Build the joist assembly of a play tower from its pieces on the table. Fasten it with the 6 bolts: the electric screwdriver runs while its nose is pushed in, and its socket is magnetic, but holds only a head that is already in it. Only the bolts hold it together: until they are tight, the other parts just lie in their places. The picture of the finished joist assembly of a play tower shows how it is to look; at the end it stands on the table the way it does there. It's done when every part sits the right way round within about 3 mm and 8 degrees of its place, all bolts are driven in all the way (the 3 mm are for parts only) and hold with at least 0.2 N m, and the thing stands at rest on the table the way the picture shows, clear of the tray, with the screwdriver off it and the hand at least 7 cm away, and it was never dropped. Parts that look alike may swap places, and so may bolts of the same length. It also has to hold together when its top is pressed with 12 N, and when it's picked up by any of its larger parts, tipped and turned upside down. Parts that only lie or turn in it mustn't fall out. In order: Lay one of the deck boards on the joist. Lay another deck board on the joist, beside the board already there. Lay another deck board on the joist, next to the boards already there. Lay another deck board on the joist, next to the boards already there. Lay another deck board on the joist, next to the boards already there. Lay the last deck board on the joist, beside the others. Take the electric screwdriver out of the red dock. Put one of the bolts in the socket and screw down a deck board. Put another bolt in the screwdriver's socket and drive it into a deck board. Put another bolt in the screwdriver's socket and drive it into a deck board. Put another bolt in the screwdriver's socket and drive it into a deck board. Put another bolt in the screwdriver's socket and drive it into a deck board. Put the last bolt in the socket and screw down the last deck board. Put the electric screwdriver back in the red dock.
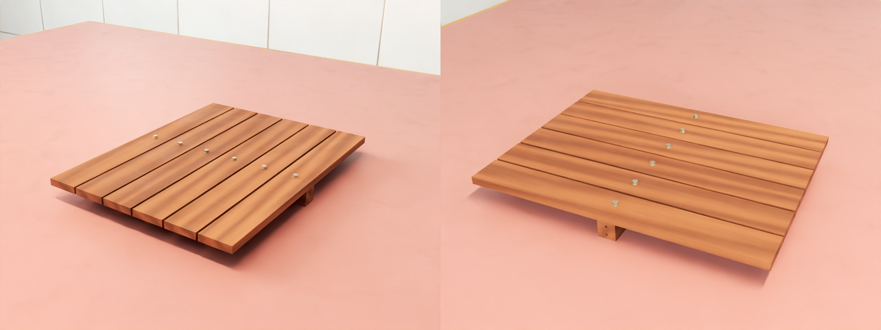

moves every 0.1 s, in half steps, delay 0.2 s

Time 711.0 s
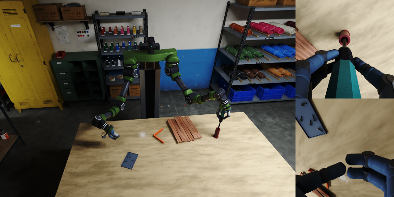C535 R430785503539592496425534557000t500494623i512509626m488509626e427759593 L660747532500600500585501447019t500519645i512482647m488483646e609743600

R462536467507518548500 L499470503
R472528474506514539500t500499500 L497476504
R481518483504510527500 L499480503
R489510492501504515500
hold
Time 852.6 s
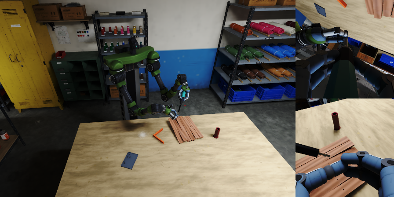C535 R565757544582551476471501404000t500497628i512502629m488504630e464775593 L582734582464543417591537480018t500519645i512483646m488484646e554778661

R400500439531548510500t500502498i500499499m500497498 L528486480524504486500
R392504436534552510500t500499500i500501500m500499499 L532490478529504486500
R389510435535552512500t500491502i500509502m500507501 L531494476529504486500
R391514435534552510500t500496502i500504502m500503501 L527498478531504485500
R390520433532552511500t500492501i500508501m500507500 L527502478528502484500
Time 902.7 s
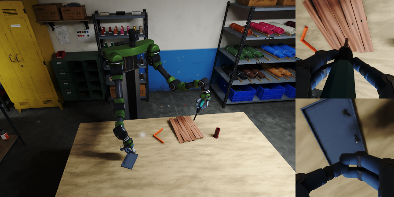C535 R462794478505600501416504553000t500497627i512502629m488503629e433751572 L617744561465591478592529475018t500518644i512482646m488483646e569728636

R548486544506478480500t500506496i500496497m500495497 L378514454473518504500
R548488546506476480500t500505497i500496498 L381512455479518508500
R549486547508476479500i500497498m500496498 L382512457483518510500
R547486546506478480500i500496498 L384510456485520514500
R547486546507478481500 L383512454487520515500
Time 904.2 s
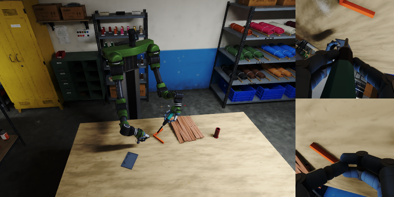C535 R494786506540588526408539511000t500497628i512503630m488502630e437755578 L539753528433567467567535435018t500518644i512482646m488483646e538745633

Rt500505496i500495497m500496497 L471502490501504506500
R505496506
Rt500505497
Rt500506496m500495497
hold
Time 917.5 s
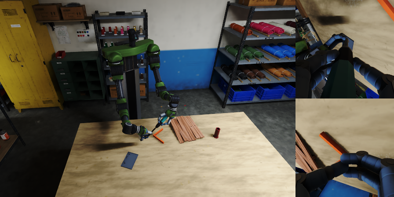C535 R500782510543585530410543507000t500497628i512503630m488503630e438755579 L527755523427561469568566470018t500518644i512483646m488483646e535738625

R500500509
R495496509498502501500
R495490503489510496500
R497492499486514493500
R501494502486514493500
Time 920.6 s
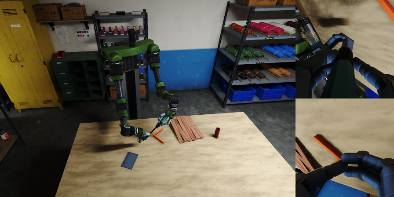C535 R495784507543585530410543507000t500495629i512504630m488504631e437754577 L527755523427561469568567470018t500518644i512483646m488483646e535739625

R479458488t500501499
R486470493t500503498i500496498m500496498
R493484499i500496498
hold
Rt500499501i500500499m500500499
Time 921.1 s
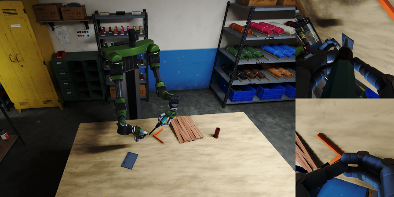C535 R490776504543585530410543507000t500496628i512504630m488503631e436751573 L527755523427561469568567470018t500518644i512483646m488483646e535739625

Ri500501500
hold
Rt500503499i500496499m500496499
Rm500496498
hold
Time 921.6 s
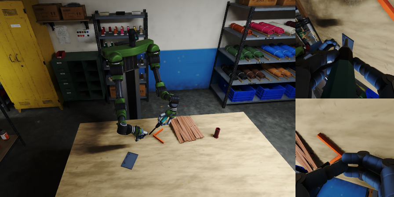C535 R490776504543585530410543507000t500496629i512504631m488504631e435751573 L527755523427561469568567470018t500518644i512483646m488483646e535739625

Rt500498501i500501500m500501500
R503500505
R510508511
R518518518t500500499i500499499m500500499
R525530526t500501499m500499499
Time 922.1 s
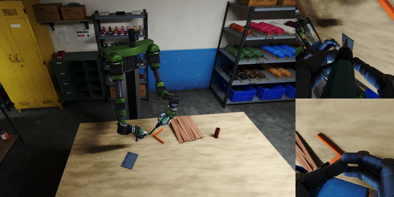C535 R491776505543585530410543507000t500495629i512504631m488504631e436752573 L527755523427561469568567470018t500518644i512483646m488483646e535739625

R530536530t500502499i500498499
R530534530t500502499i500498499m500498499
R525526524
R515516517t500505497i500494497m500494497
Rt500503499i500496498m500496498
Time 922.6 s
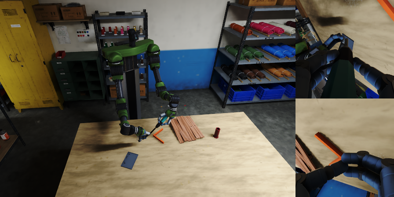C535 R496783509543585530410543507000t500496628i512504631m488503631e437754577 L527755523427561469568567470018t500518644i512483646m488483646e535739625

Rt500500501i500500499m500500499
R501498502t500499501i500501500m500501500
hold
Rt500503498i500495498m500495498
Rt500500499i500499499m500499499
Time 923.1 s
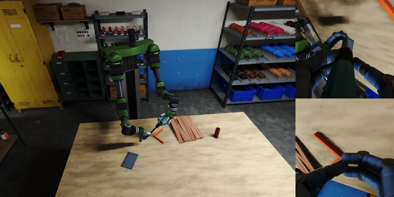C535 R497785510543585530410543507000t500496629i512504631m488504631e438755579 L527755523427561469568567470018t500518644i512483646m488483646e534739625

Rt500503498i500496498m500496498
Rt500499501i500500499m500501500
Rt500501500m500500499
hold
Rt500503499i500495499m500496498
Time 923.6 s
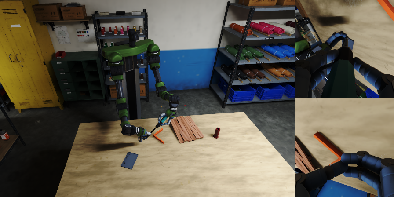C535 R497785510543585530410543507000t500496629i512504630m488503631e438755579 L527755523427561469568566470018t500518644i512483646m488483646e535739625

Ri500495499
hold
Rt500498501i500501500m500501500
hold
hold
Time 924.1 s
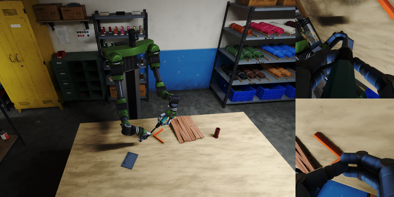C535 R497785510543585530410543507000t500496629i512503631m488503631e438755579 L527755523427561469568567470018t500518644i512483646m488483646e535739625

Rt500500499m500500499
Rt500501499i500499499m500499499
Rt500502499i500498499
Rt500503498i500497498m500498498
Rt500502499
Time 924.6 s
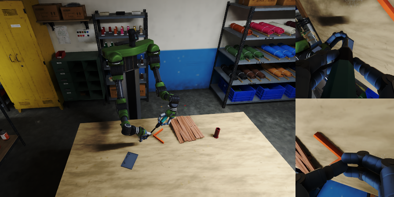C535 R497785510543585530410543507000t500496629i512504631m488504631e438755579 L527755523427561469568567470018t500518644i512483646m488483646e535739625

Rt500506497i500493497m500493497
Rt500503499i500496499m500496499
Rt500499501i500500499m500500499
Rt500498501i500502500m500501500
hold
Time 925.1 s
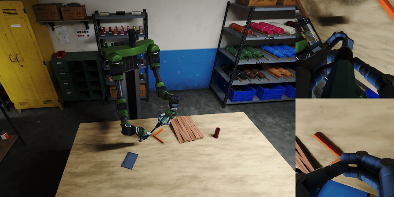C535 R497785510543585530410543507000t500497629i512503631m488502631e438755579 L527755523427561469568567470018t500518644i512483646m488483646e535739625

Rt500504498i500495498m500496498
Rt500501499i500498499m500499499
Rt500504498i500495498m500496498
Rt500499501i500500499m500501500
hold
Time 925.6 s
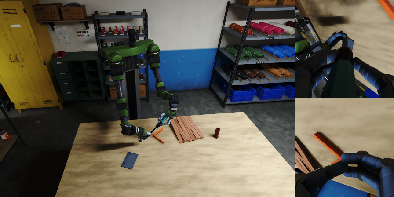C535 R497785510543585530410543507000t500496628i512503631m488503631e438755579 L527755523427561469568567470018t500518644i512483646m488483646e535739625

hold
Rt500503498i500496498m500496498
Rt500501500i500499500m500499499
Rt500504497i500495498m500495497
Rt500499501i500499500m500500499
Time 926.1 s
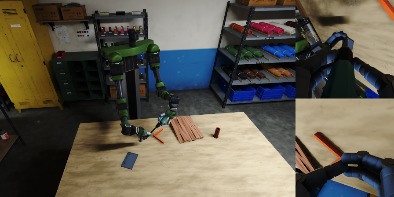C535 R497785510543585530410543507000t500496628i512504630m488503631e438755579 L527755523427561469568567470018t500518644i512483646m488483646e535739625

hold
hold
Rt500503498i500496498m500496498
hold
hold
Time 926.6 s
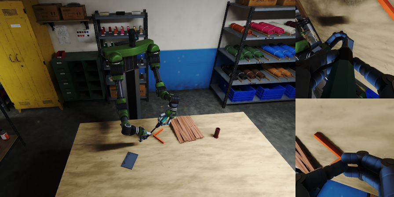C535 R497785510543585530410543507000t500496629i512503631m488504631e438755579 L527755523427561469568567470018t500518644i512483646m488483646e535739625

Rt500499501i500501500m500501500
R501496502
R502494499499500498500
R505490497t500503498i500496498m500496498
R508486498t500501500i500499499m500499499
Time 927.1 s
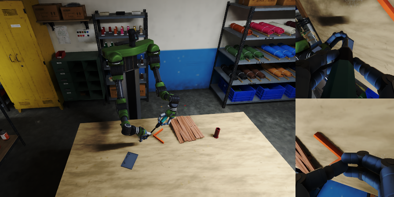C535 R497785510543585530410543507000t500496629i512504631m488504631e438755579 L527755523427561469568567470018t500518644i512483646m488483646e535739625

R512486501t500504498i500495498m500495498
R511486504497502499500t500499501i500500499m500501500
R509488505
R506490504i500501500
R506494504t500503498i500496498m500496498
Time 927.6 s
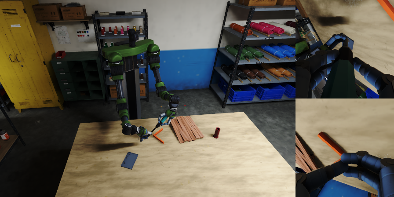C535 R499782509544585529411544507000t500496629i512504631m488503631e438755578 L527755523427561469568567470018t500518644i512483646m488483646e535739625

R507500501t500501500i500499499m500499499
R504502505t500504498i500495498m500495498
R499498512t500499501i500500499m500500499
R494492512
R490486503i500501500m500501500
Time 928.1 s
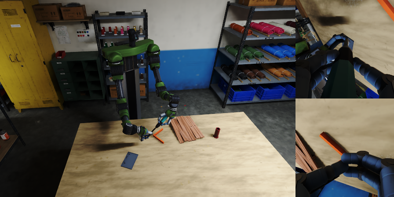C535 R500782510544585529411544507000t500497629i512503631m488503631e439755579 L527755523427561469568567470018t500518644i512483646m488483646e535739625

R496490495t500503498i500495498m500496498
R505498491
R510504497
R508504507t500499501i500501500m500501500
R500502513
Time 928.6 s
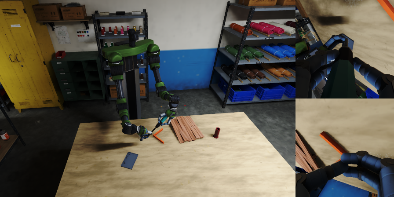C535 R500781509544585529411544507000t500497629i512503630m488503631e438755578 L527755523427561469568566470018t500518644i512483646m488483646e535739625

R493496512
R491490504497502499500t500504498i500495498m500495498
R496492497492506497500t500500499i500499499m500499499
R502496495488512494500t500504498i500495498m500495498
R505502497486514493500t500498501i500501500m500501500
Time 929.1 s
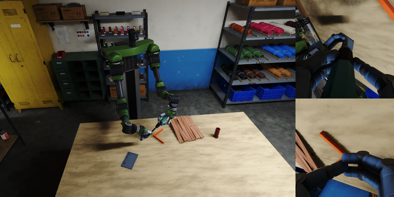C535 R499781510545585528411545507000t500497629i512504631m488503631e438756579 L527755523427561469568566470018t500518644i512483646m488483646e535739625

R504502505486512493500t500499501i500500499 L502496504
R502500513i500501500
R499496512500500500500i500499499m500500499
R495494504512490506500t500501499
R498494496520482508500i500498499m500499499
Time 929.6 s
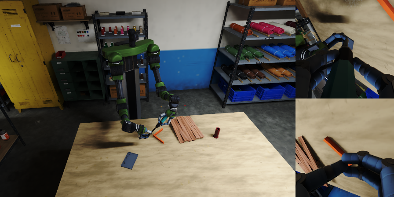C535 R500782510550585517413549510000t500496629i512504631m488504631e437760585 L527755523427561469568567470018t500518644i512483646m488483646e535738625

R503496492523476511500t500502499m500498499
R507498497523476511500t500506497i500493497m500493497
R508500503520480510500t500506496
R504498509t500499501i500499500m500500499
R498496510t500498501i500502500m500501500
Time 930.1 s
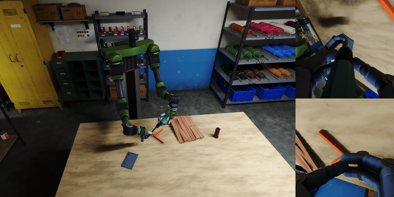C535 R500781509541584535409542504000t500497628i512503630m488503631e440752575 L527755523427561469568566470018t500518644i512483646m488483646e535738625

R495494507496504500500
R496492502488510494500t500506497i500494497m500494497
R498494501486514493500t500501499i500498499m500499499
R501496502486512493500t500505497i500494497m500495497
R502498504491510495500t500498501i500501500m500501500
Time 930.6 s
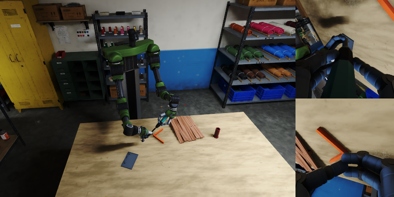C535 R500781510540584536409542504000t500497629i512503630m488503631e440751574 L527755523427561469568567470018t500518644i512483646m488483646e535739625

Rt500499501
R502498504
Rt500505497i500494497m500495497
Rt500501499i500498499m500499499
Rt500505497i500494497m500494497
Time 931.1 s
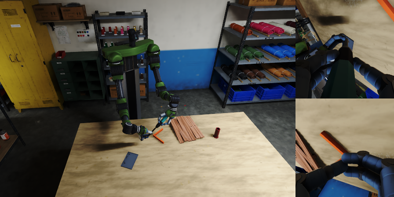C535 R500781510544585529411544507000t500496629i512504631m488504631e439755578 L527755523427561469568567470018t500518644i512483646m488483646e535738625

Rt500499501i500501500m500501500
hold
hold
Rt500504498i500495498m500495498
Rt500500499i500499499m500499499
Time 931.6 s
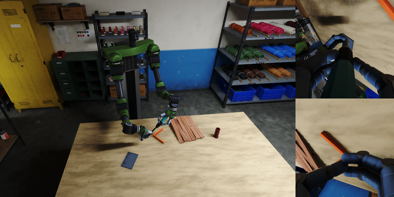C535 R500781510544585529411544507000t500496629i512504631m488504631e439755578 L527755523427561469568567470018t500518644i512483646m488483646e535738625

Rt500503498i500495498m500495498
R499500503t500498501i500501500m500501500
R498502501t500499500i500500499m500500499
R496502502t500499501
R496502500t500504498i500495498m500495498
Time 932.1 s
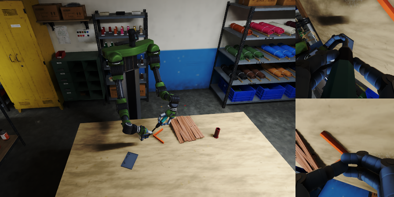C535 R500781510544585529411544507000t500496629i512504631m488503631e439755578 L527755523427561469568567470018t500518644i512483646m488483646e535738625

R494502501t500502499i500498499m500498499
R492506502t500503498i500496498m500496498
R491508500t500499501i500501500m500501500
R487510500
R482506500
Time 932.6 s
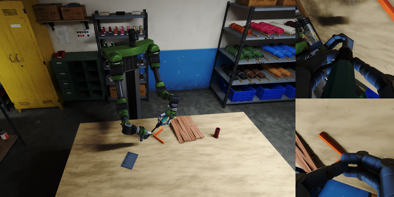C535 R499782509544585529411544507000t500496629i512503630m488503631e438755578 L527755523427561469568567470018t500518644i512483646m488483646e535738625

R477498498t500503498i500495498m500496498
R471484496t500500499i500499499m500499499
R468466493t500503498i500496498m500496498
R466454490t500499501i500500499m500501500
R473456491m500500499
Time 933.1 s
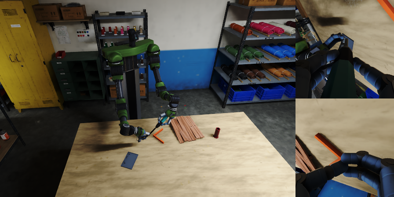C535 R494782508544585529411544507000t500496628i512503630m488503631e437755578 L527755523427561469568567470018t500518644i512483646m488483646e535738625

R482464491
R489478496t500503498i500496499m500496498
hold
hold
Rt500499501i500501500m500501500
